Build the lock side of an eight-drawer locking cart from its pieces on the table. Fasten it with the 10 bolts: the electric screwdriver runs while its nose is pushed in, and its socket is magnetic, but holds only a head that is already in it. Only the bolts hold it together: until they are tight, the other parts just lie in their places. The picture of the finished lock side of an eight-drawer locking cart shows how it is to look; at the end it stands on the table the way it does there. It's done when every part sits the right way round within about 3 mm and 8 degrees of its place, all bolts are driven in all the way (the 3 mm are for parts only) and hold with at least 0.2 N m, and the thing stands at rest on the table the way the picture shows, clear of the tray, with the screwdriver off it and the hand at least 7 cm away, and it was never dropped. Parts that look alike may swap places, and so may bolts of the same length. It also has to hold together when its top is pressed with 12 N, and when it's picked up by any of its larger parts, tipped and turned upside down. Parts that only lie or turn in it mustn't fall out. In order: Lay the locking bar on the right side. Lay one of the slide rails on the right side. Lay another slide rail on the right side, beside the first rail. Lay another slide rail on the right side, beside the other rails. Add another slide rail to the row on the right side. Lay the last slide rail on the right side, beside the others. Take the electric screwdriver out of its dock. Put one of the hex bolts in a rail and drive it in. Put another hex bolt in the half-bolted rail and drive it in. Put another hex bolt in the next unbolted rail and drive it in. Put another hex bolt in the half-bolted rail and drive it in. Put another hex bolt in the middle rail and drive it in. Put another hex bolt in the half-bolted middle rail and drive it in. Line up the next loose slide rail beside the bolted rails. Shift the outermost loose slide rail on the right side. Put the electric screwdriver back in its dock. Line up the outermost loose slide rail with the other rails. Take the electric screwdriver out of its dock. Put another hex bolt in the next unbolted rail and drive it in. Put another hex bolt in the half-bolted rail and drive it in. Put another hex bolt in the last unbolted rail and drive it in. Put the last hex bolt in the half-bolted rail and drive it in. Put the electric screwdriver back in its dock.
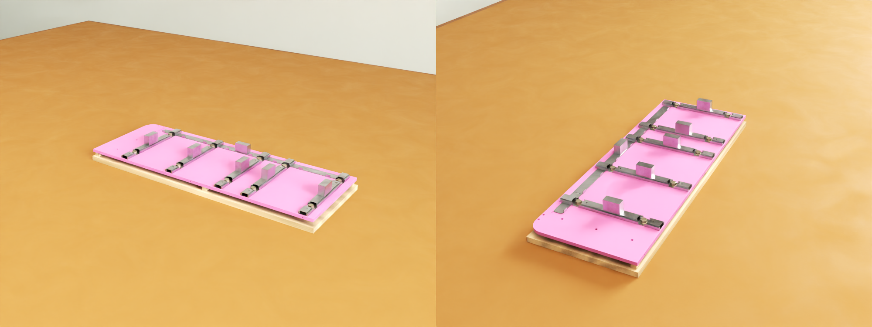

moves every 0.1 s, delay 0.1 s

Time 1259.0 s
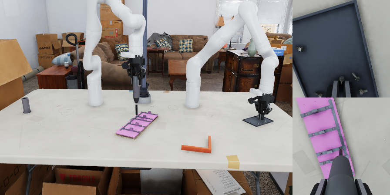C519 R490589566500600501424499565038e436475611 L671642572500600500478500598007e642495601

L500500500
hold
hold
hold
hold
hold
hold
hold
L500501501
L500502501
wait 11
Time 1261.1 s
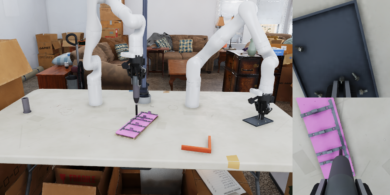C519 R490589566500600501424499565038e436475611 L671642572500600500478500598007e642495601

hold
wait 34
L500501501
L500500501
L500499502500498501500
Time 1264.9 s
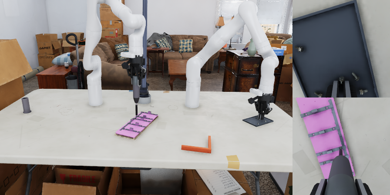C519 R490589566500600501424499565038e436475611 L671642573500600500478500598006e642495601

L501499503500493500500
L501500502500493500500
L500502500
L500502500500499500500
